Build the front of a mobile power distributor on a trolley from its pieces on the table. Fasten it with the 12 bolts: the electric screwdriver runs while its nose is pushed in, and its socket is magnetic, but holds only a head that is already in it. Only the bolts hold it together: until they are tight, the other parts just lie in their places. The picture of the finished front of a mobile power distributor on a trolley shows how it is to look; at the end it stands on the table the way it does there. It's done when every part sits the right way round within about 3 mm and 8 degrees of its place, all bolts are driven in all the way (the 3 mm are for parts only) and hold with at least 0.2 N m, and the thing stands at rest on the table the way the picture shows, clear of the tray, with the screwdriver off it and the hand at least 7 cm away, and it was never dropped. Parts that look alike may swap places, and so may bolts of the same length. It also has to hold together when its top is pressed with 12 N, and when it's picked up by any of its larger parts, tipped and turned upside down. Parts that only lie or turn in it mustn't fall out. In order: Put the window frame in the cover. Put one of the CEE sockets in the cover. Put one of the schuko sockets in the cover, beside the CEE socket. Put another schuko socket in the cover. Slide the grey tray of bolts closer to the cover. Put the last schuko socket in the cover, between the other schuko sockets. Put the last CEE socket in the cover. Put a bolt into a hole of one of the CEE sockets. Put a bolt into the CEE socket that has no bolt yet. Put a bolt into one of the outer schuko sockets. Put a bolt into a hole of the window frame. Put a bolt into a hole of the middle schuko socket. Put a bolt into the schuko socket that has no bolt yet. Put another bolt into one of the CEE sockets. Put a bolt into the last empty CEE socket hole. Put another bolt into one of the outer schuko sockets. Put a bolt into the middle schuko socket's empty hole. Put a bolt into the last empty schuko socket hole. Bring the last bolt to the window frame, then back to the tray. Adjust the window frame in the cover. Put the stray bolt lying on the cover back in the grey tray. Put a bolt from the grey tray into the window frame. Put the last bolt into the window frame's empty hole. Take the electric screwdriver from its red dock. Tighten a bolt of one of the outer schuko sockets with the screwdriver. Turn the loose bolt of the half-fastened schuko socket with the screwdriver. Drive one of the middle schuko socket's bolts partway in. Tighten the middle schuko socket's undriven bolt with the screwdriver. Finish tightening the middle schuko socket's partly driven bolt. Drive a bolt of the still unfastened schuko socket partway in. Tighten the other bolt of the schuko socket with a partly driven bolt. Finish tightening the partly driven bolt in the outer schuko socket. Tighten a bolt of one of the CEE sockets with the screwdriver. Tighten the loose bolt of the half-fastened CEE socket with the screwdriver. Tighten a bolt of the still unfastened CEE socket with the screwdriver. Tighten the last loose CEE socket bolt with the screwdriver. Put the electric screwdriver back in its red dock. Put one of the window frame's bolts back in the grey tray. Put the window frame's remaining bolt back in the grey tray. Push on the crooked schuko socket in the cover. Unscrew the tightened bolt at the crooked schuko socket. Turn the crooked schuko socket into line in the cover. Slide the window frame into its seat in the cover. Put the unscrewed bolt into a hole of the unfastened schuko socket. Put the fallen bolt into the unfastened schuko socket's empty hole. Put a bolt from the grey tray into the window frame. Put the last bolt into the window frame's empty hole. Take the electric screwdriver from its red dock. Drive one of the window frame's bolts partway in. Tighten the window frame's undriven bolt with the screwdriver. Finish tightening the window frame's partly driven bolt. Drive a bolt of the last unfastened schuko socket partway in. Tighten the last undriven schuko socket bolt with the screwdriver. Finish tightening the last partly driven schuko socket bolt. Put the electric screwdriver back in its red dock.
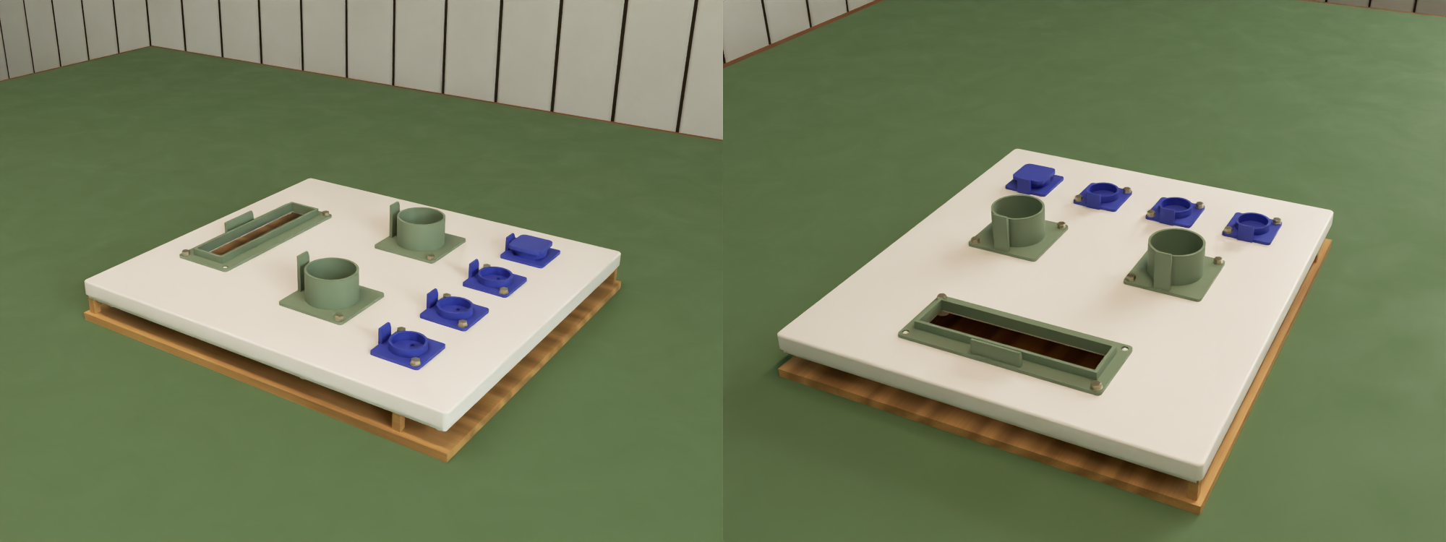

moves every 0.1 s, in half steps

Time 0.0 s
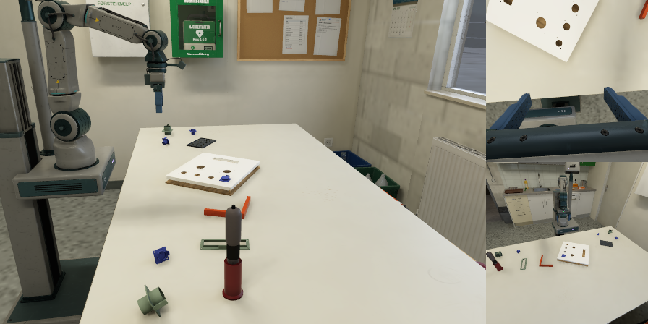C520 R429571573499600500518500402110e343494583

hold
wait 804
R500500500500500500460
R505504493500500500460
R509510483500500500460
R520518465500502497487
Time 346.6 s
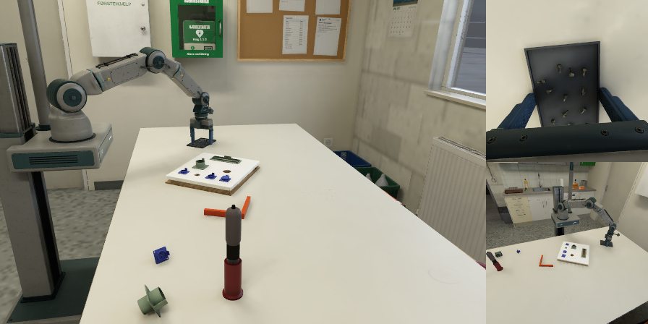C520 R450644706499600499591500459096e406535648

hold
hold
R500496500
R501492501
R501488501
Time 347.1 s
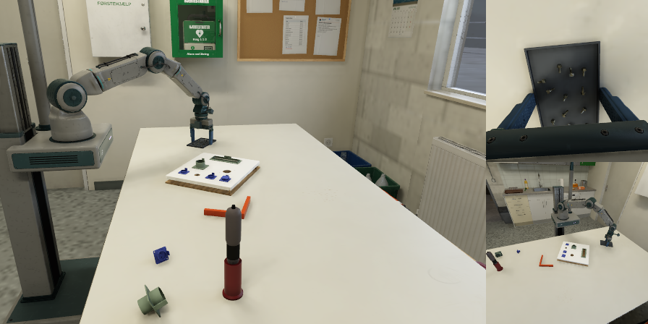C520 R450644706499600499591500460096e406535648

R501482501
R501478501
R500476500
hold
hold
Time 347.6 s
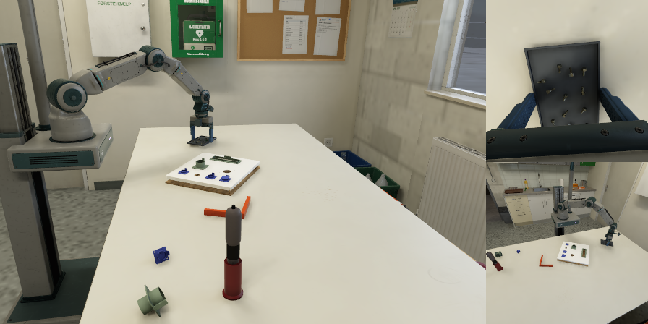C520 R450641706499600499591500459096e405533648

hold
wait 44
R500492497501498499500
R497492494501496499500
R493492490500492500500
R488494484500486500500
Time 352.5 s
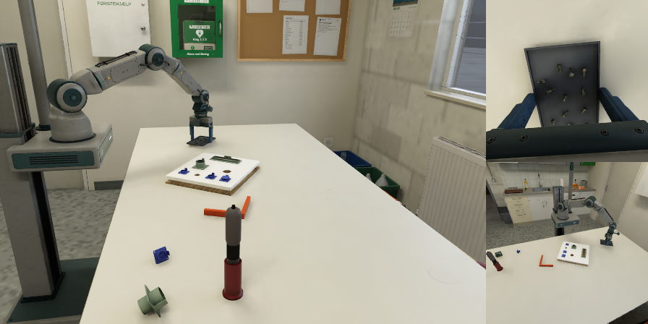C520 R450641705500600499593500463096e405532647

R485492475500480500500
R480492469500474500500
R477492464500470500500
R472494458500464500500
R469492452499458501500
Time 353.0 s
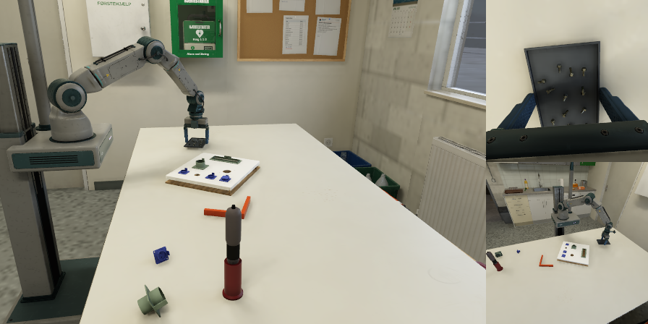C520 R444641696500600499600500490096e406524642

R468490448499456501500
R469492449500456500500
R469494449500456500500
R467494449500454500500
R468496445499454501500
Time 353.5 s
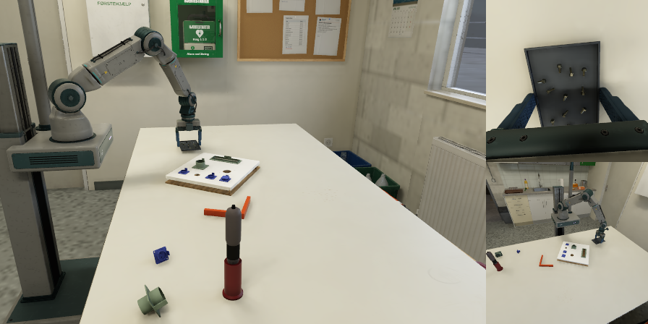C520 R436641684500600499596500527096e407515634

R468494445499454501500
R468494445500456500500
R465494448500456500500
R465494448500456500500
R467496449500454500500
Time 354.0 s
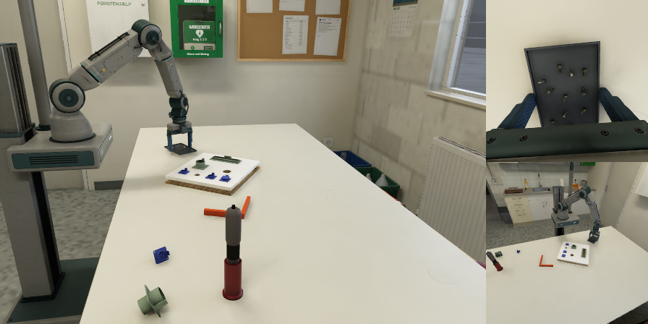C520 R427641669501600499574500567096e407508626

R467494449500454500500
R467492446499454501500
R468492445499456501500
R470494446500456500500e495478483
R471496454500460500500
